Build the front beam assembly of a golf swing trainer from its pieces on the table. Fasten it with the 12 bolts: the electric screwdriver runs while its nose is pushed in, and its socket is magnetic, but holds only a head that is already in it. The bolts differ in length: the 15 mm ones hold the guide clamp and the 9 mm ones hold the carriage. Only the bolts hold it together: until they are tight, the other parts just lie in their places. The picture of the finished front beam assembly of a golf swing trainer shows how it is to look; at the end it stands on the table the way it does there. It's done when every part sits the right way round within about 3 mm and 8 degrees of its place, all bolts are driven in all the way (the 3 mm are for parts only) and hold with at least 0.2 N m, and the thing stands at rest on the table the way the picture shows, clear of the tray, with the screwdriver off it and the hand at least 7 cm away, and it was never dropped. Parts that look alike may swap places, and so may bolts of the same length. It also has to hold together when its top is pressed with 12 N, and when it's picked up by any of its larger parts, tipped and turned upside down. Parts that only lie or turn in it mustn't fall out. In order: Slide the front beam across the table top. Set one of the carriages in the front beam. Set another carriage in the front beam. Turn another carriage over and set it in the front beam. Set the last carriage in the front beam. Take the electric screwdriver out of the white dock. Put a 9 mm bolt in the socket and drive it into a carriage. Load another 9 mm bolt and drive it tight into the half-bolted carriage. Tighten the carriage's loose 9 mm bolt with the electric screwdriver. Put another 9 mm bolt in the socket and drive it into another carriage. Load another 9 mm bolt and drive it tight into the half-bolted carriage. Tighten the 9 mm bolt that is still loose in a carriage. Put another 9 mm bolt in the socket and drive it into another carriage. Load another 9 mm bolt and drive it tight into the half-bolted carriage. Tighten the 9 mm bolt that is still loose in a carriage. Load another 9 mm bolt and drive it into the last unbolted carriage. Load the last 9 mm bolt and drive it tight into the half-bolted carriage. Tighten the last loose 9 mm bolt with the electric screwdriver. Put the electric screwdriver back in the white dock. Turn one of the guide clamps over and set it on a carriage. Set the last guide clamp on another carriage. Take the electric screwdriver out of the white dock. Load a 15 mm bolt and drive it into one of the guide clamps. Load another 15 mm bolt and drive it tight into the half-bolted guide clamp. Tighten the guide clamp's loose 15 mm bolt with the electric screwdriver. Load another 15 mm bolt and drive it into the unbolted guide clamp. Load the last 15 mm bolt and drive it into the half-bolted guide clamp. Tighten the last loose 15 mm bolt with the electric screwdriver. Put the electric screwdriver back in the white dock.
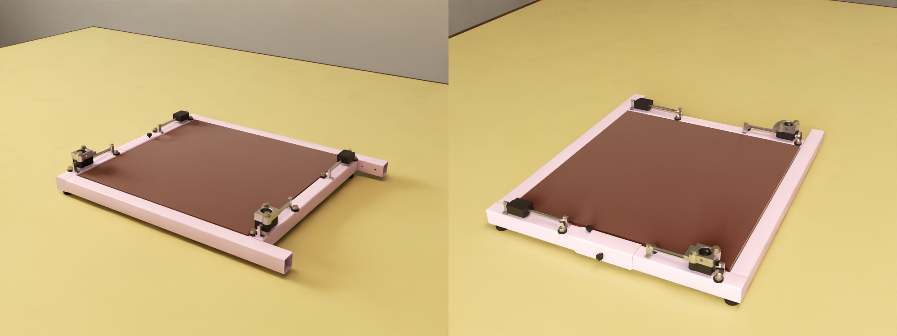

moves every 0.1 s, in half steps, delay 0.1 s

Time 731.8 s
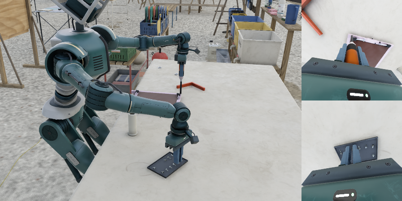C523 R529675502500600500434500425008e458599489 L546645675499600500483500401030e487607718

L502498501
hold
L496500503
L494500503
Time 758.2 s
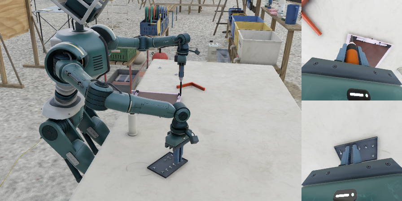C523 R529674502500600500434500425008e458599489 L545646675499600500483500401030e487608717

L502512501
hold
L502512501
hold
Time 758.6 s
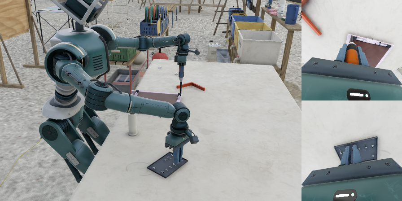C523 R529674502500600500434500425008e458599489 L545646675499600500483500401030e487608717

L502512501
L502514501
hold
L502512501
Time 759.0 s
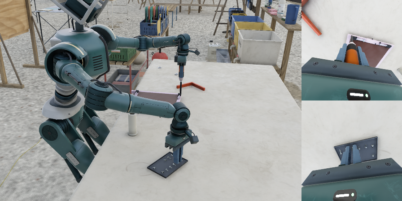C523 R529674502500600500434500425008e458599489 L545646675499600500483500401030e487608717

hold
L502512501
hold
L502512501
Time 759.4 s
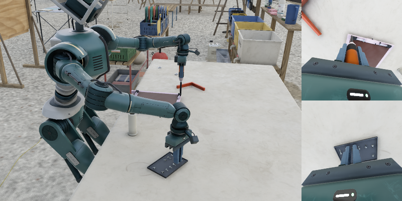C523 R529674502500600500434500425008e458599489 L545647675499600500483500401030e487608717

hold
L502514501
hold
hold
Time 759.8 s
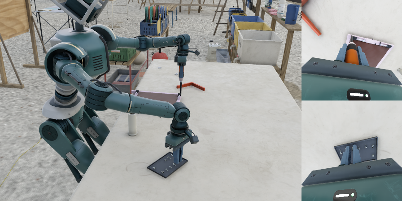C523 R529674502500600500434500425008e458599489 L545647675499600500483500401030e486608717

L502512501
hold
L502512501
hold
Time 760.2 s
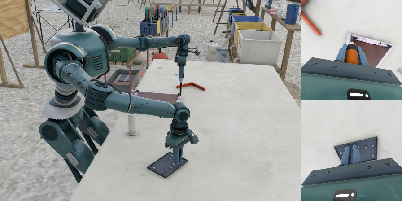C523 R529674502500600500434500425008e458599489 L546647675499600500484500401030e487608717

hold
L502514501
hold
hold
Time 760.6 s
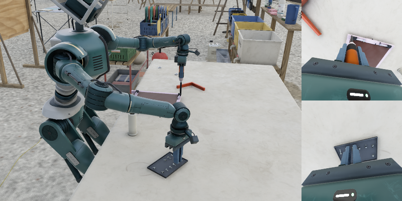C523 R529674502500600500434500425008e458599489 L546647675499600500483500401030e487608717

hold
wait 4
L502512501
L502508501500498500500
L502500501500494500500
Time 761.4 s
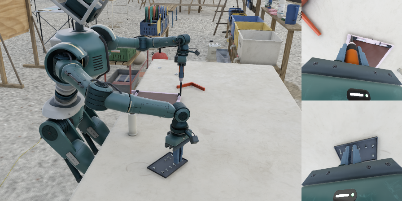C523 R529674502500600500434500425008e458599489 L546647675499600500484500401030e487608717

L501488503501494498500
L499480502501496498500
L500472500501496498500
L498470495e505482498
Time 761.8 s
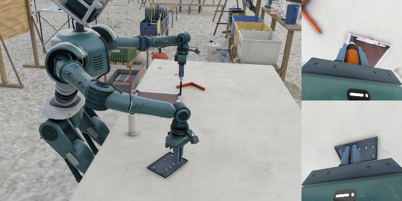C523 R529674502500600500434500425008e458599489 L546643675500600500488500401030e487607717

L495478484
L491488470500502500500e507480495
L486496454500504500500
L481500442500506500500e515492485
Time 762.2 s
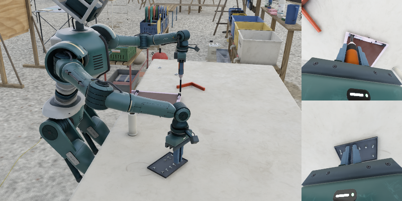C523 R529674502500600500434500425008e458598489 L544640669500600501486501401030e489604716

L477506442499506502500
L481504456
L487508473500502500500
L495508488
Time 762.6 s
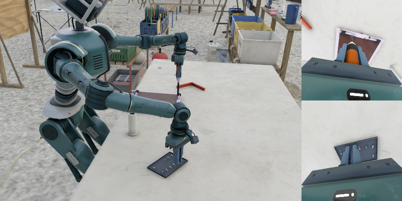C523 R529674502500600500434500425008e458598489 L540642660499600501483500401030e491605713

L500504496
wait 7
L500500500
hold
hold
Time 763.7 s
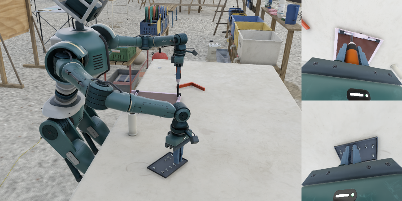C523 R529675502500600500434500425008e458598489 L540643659500600501483500401030e491605713

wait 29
L500500500
L498504499
L498506499
hold
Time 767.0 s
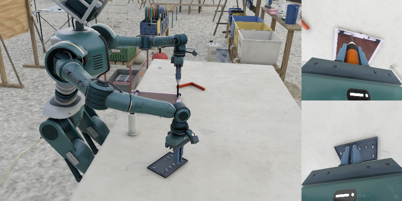C523 R529675502500600500434500425008e458598489 L540644659500600501483501401030e491605713

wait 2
L500500500
hold
L500502500
hold
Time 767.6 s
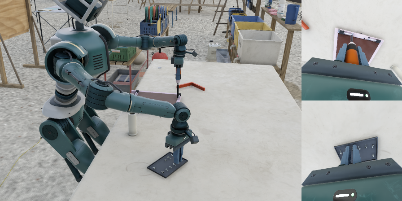C523 R529675502500600500434500425008e458598489 L540644659500600501483500401030e491605713

L502500501
hold
L500500500
L497502501
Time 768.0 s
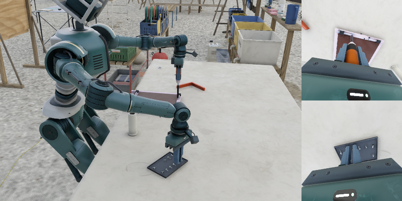C523 R529675502500600500434500425008e458598489 L540645659500600501483500401030e491606713

hold
L498500499
L499500497
L500500496
